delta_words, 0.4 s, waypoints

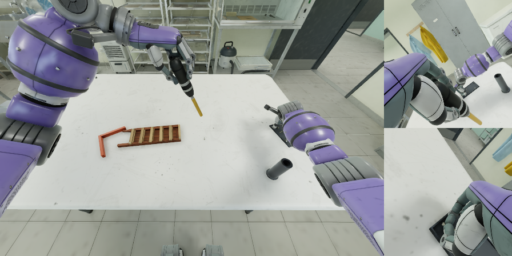R 462 536 463, 3 100 2, 75 -4 66, 0, tips 18 38 105, 19 51 107, 7 43 67, -10 41 59. L -25 169 321, 42 91 2, -90 42 -10, 22, tips 15 -25 125, 24 -62 125, 6 -61 126, -10 -43 56. Base. Head 0 50. Camera 1307, 0 77 64, 100 0 0

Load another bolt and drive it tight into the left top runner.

R up 4 open 1t500505498i501496498m500501498r500501497 L up 1 tipaway 0 close 15t502477494i498510496m500512494r500500500
